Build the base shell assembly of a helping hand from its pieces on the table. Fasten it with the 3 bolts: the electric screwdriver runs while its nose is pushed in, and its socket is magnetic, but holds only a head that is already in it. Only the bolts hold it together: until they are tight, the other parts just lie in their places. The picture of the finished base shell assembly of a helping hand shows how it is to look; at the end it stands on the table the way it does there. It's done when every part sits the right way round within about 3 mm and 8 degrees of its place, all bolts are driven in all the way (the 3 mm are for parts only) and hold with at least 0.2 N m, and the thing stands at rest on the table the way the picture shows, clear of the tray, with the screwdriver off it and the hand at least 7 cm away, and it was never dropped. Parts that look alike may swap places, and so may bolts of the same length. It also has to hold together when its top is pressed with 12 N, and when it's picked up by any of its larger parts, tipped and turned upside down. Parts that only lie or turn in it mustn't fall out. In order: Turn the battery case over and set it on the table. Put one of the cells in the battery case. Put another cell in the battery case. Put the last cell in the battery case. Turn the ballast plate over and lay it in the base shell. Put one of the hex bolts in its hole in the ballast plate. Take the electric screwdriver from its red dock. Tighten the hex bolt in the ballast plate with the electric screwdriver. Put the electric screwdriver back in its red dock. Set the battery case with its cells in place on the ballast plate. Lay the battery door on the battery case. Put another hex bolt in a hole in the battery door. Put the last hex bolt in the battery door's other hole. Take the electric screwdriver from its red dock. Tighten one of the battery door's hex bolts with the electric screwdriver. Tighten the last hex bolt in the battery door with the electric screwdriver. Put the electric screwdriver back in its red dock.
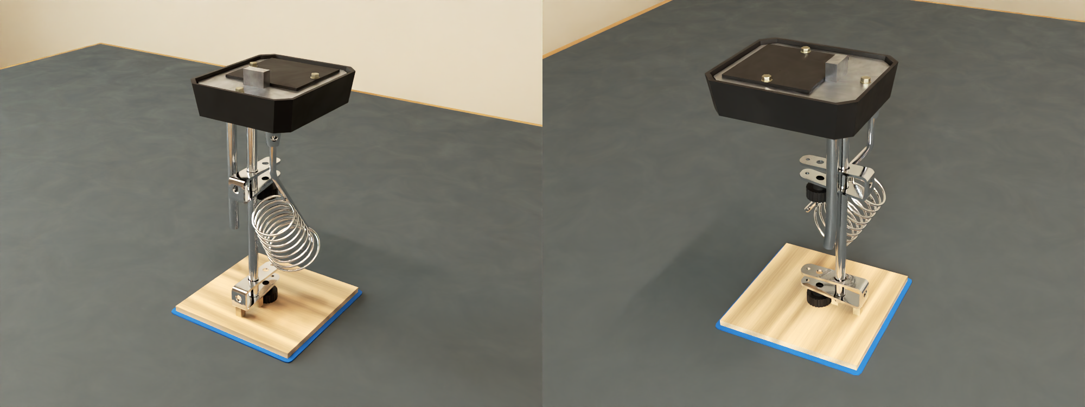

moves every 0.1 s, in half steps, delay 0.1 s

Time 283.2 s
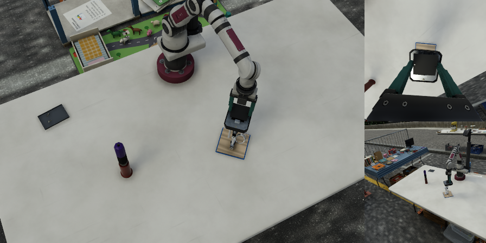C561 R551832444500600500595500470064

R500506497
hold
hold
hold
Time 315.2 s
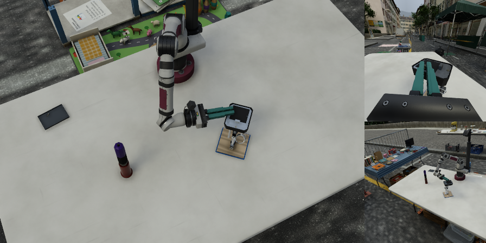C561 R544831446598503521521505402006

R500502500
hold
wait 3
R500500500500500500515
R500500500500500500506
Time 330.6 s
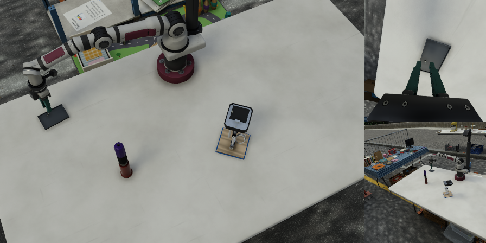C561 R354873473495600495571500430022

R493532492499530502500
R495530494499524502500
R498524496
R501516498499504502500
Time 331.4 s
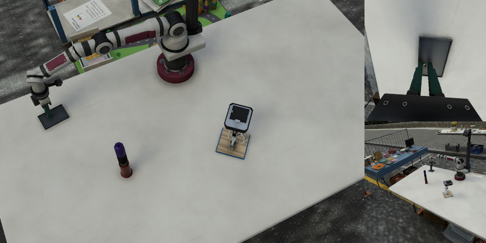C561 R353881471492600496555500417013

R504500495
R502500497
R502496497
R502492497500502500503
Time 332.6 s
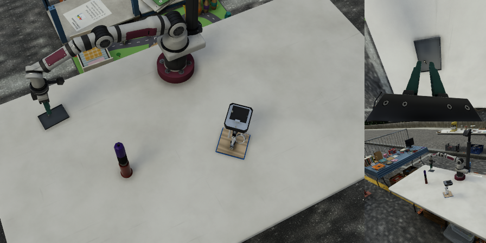C561 R356872472493600497534500406021

hold
R500500500
R500500500500500500497
R500500500
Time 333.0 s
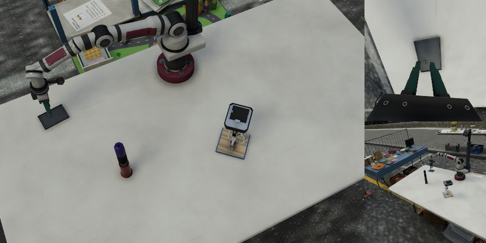C561 R356872472493600498533500406025

hold
hold
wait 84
R500502500500496500503
R498506499500490500500
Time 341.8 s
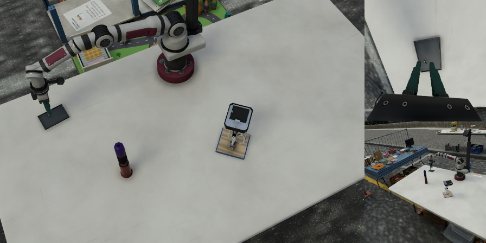C561 R356872472493600498534500406022

R497512500500482500495
R496516502500472500500
R496520502500466500488
R496520502500466500500
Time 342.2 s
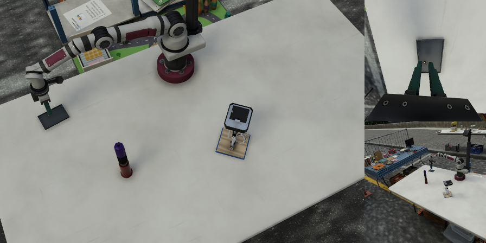C561 R355875472494600496552500414013

R496518499500468500500
R496522499500474500500
R497522500500484500500
R500522500
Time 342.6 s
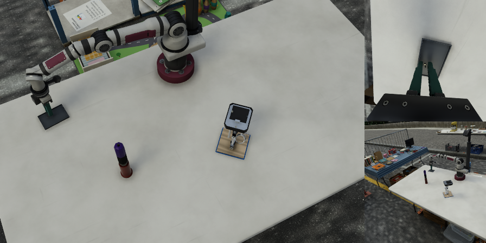C561 R355880472495600495567500426013

R500516500500498500503
R500510500
hold
R499504502500500503497
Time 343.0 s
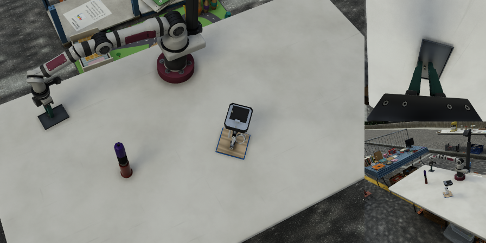C561 R355882472495600495568500427015

R499504502500500503485
R499504502500500500500
hold
hold
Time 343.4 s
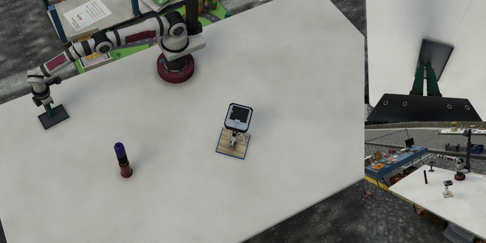C561 R355882472495600495568500427006

hold
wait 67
R507494500501502498500
R519472502501502496500
R535456504500504490500
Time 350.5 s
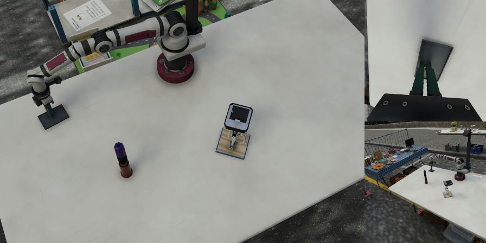C561 R356881472495600495567500426006

R558458507499508482500
R576460505498512476500
R586458500498514476500
R594454492497516475500
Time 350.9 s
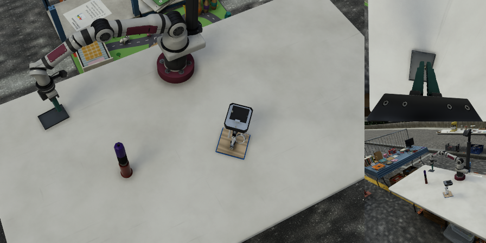C561 R371870473508599494560490421006

R599450485495516474500
R602448482495518474500
R602448482495520474500
R601448479493520472500
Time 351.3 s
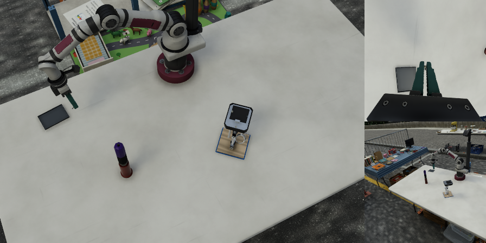C561 R389861470522597488548479415006

R600452478492520474500
R598454477494520475500
R597452476495520474500
R596450473495520474500
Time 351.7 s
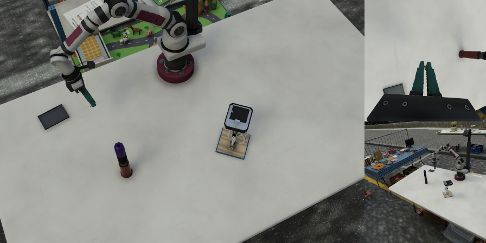C561 R410851465535591479531468410006

R595450472495520474500
R595454472495520474500
R598456474496520472500
R599454475497518470500
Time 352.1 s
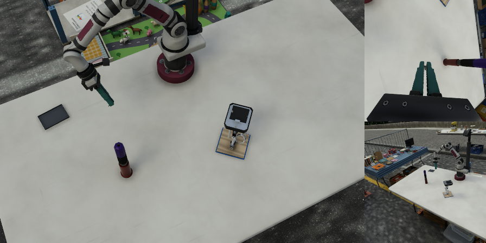C561 R434840459548582469508461408006

R600452478497516470500
R600454478497516470500
R599456475499514472500
R599456475500512470500
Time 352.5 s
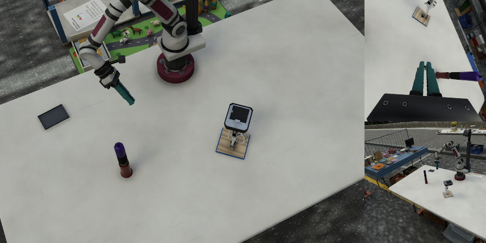C561 R455830454559571462489461409006

R600458478503510470500
R602460482503508470500
R602462482503506470500
R602466482505504471500
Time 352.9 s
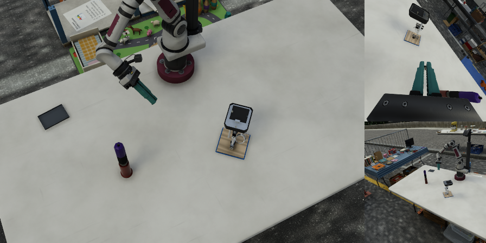C561 R474823450569560459476466409006

R606470483506500472500
R608472484509498472500
R607474489511494473500
R606478493511492473500
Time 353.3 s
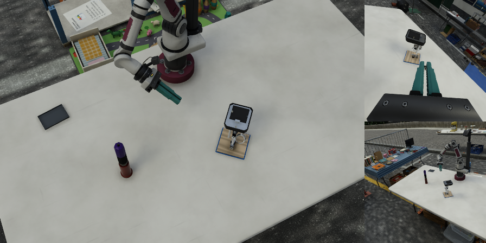C561 R500816447581547464471479407006

R608480494512490474500
R611486497514488475500
R608494500515486477500
R604502502517484481500
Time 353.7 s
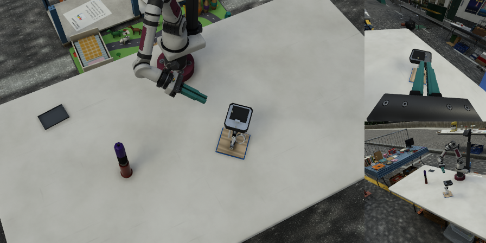C561 R521814446589537475476491403006

R603508503519484482500
R599516502521484483500
R588526500521486486500
R572532495517490491500
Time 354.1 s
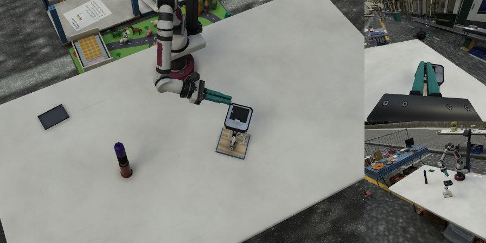C561 R545818447596528493490510401006

R550536493512494494500
R529530495508496496500
R512516497
hold
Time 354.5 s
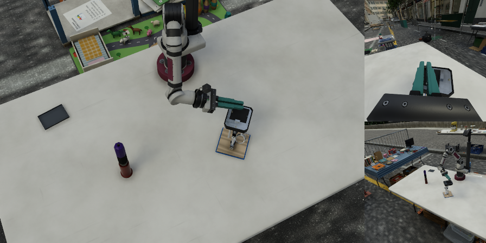C561 R553823446597525499494517402006

hold
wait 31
R502502497
R515506487
R530512477
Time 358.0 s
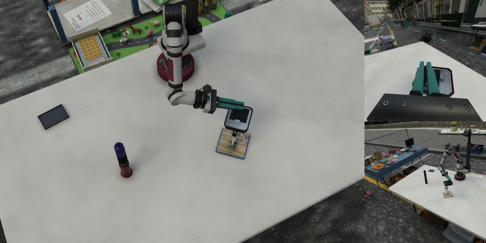C561 R554824445597525498494517402006

R524518478
R514522485
R505518494
R501510498
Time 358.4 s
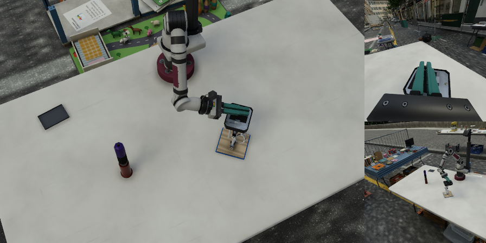C561 R558828441597525499494517402006

R499506502
R499506502
R500504500
R501504498
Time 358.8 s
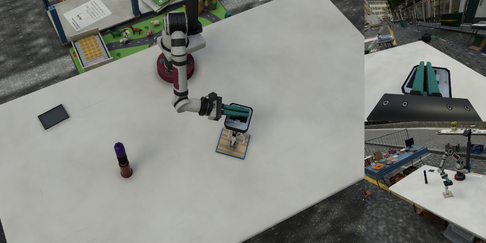C561 R558829441597525498494517402006

hold
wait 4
R500502500
R500500500
R501498498
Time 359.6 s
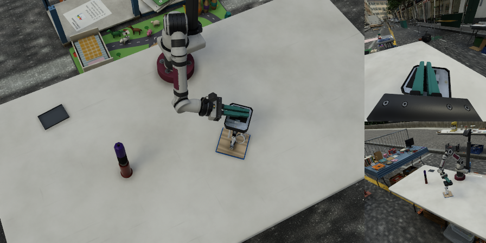C561 R558829441597525498494517402006

hold
R500500500
R500504500
R501506498
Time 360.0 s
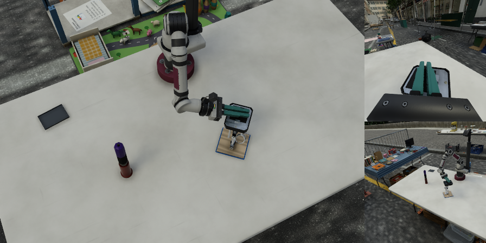C561 R558829441597525498494517402006

hold
hold
hold
hold
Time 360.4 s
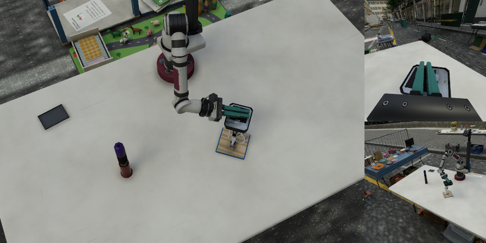C561 R558830441597525498494517402006

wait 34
R499502502
hold
R500504500
R500504500
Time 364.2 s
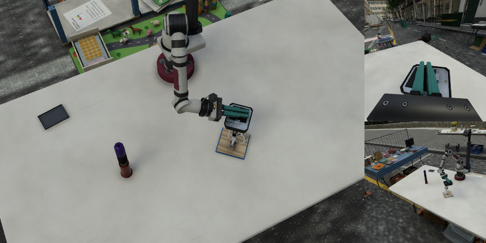C561 R558830441597525498494517402006

R500504500
hold
hold
hold
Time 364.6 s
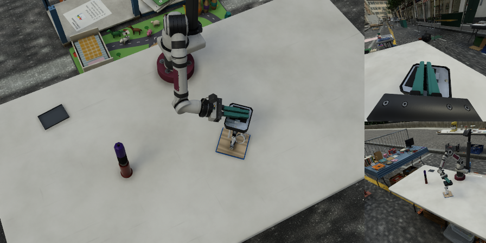C561 R558831441597525498494517402006

hold
hold
R500500500500500500515
R500500500500500500505
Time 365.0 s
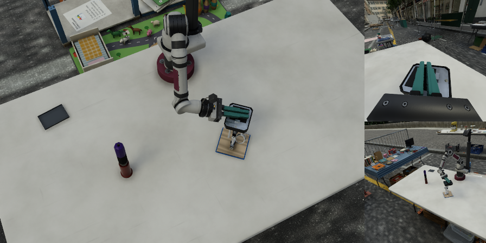C561 R558831441597525498494517402006

hold
hold
hold
hold
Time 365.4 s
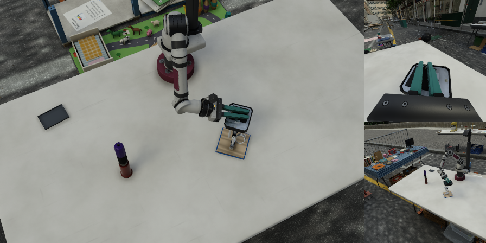C561 R558831441597525498494517402011

hold
hold
hold
hold
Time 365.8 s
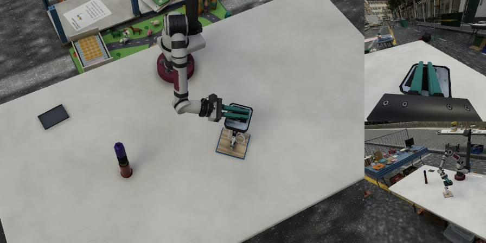C561 R558831441597525498494517402011

hold
hold
hold
hold
